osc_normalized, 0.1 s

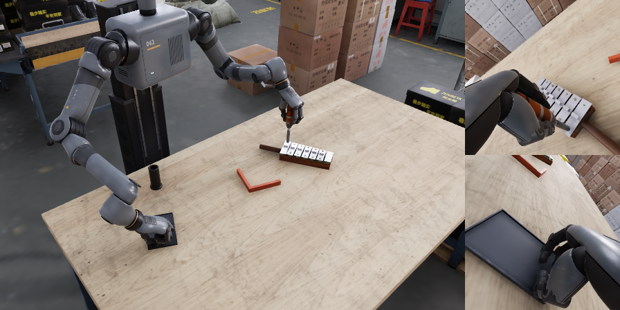R 491 -402 7, 1 3 -100, 53 85 3, 3, tips 17 33 107, 25 60 109, 6 44 75, -13 41 67. L 508 296 154, -3 1 -100, -100 0 3, 21, tips 17 -26 123, 25 -63 125, 6 -65 125, -14 -43 56. Base. Camera 1245 -891 991, -53 60 -59, 75 66 -1

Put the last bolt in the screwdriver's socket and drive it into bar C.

[-0.002, -0.006, 0.010, 0.005, 0.005, -0.081, 0.94, 0.000, 0.000, 0.000, 0.000, 0.000, 0.000, 0.000, 0.000, 0.000, 0.000, 0.000, 0.000, 0.000, 0.000, 0.000, 0.000, 0.000, 0.000, 0.87, 0.000, 0.000, 0.000, 0.000, 0.000, 0.000, 0.000, 0.000, 0.000, 0.000, 0.000, 0.000, 0.000, 0.000, 0.000]
